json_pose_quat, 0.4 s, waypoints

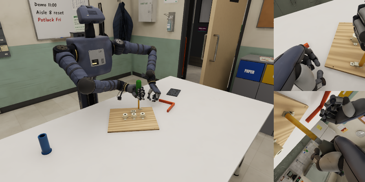R 491 99 134, 97 -23 -8, 21 97 -15, 0, tips 36 62 104, 19 34 73, 5 33 73, -9 28 69, -21 28 68. L 451 227 41, 0 -42 -91, -100 0 0, 3, tips 18 -34 106, 18 -60 108, 6 -43 74, -10 -40 66, -22 -39 59. Camera 1186 -616 624, -66 63 -41, 69 73 0
{"right": {"position": [0.491, 0.099, 0.134], "rotation": [0.665, 0.029, 0.736, -0.127], "gripper": 0.000, "thumb": [0.036, 0.062, 0.104], "index": [0.019, 0.034, 0.073], "middle": [0.005, 0.033, 0.073], "ring": [-0.009, 0.028, 0.069], "little": [-0.021, 0.028, 0.068]}, "left": {"position": [0.451, 0.227, 0.041], "rotation": [0.152, 0.691, -0.690, 0.153], "gripper": 0.003, "thumb": [0.018, -0.034, 0.106], "index": [0.018, -0.060, 0.108], "middle": [0.006, -0.043, 0.074], "ring": [-0.010, -0.040, 0.066], "little": [-0.022, -0.039, 0.059]}}

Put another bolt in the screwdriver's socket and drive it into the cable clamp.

{"right": {"position": [0.493, 0.104, 0.136], "rotation": [0.668, 0.007, 0.736, -0.107], "thumb": [0.034, 0.065, 0.102], "index": [0.021, 0.044, 0.056], "middle": [0.005, 0.045, 0.055], "ring": [-0.011, 0.044, 0.055], "little": [-0.022, 0.039, 0.044]}, "left": {"position": [0.450, 0.228, 0.041], "thumb": [0.018, -0.035, 0.107], "index": [0.018, -0.059, 0.108], "middle": [0.006, -0.044, 0.074], "little": [-0.021, -0.040, 0.058]}}
